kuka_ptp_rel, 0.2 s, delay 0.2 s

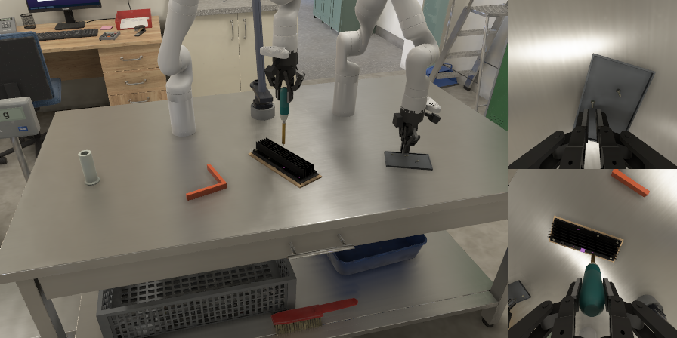R joints 49 20 2 95 -1 65 -93, 351 -10 240, 0 0 -100, -72 -70 -1, 31. L joints 4 36 18 117 -21 30 -54, 448 391 44, 0 0 -100, 99 -12 0, 10. Camera 1579 -364 778, -82 17 -54, 21 98 -2

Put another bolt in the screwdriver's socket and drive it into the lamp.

R: PTP_REL {A1 -0.10, A2 0.59, A3 0.01, A4 0.71, A5 -0.03, A6 -1.30, A7 0.12}
R: GRIP(0.0)
L: PTP_REL {A1 -0.24, A2 0.63, A3 -0.39, A4 0.05, A5 -0.33, A6 -0.70, A7 0.24}
